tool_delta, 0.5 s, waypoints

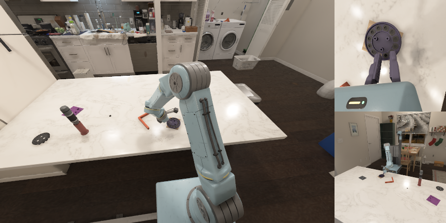R 17 580 489, 51 84 16, 30 0 -95, 20. Base. Camera 1396, 0 70 71, 100 0 0

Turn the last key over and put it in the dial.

R393426431539516446500
